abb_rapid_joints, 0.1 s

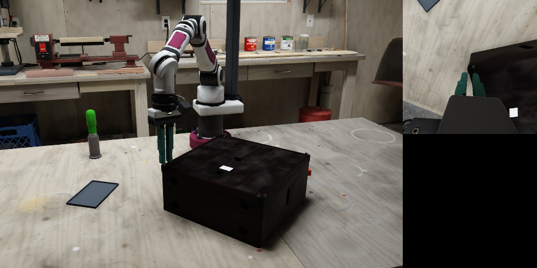R joints 30 45 67 -21 76 107, 452 -255 163, 6 -3 -100, -37 93 -5, 10. Camera 1333 -389 553, -91 24 -34, 26 97 0
MoveAbsJ [29.6,44.8,67.1,-21.1,76.0,107.1], vmax, fine, tool0;
g_MoveTo 10.0;

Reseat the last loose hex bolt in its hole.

MoveAbsJ [27.3,42.6,71.9,-24.3,69.8,114.7], vmax, fine, tool0;
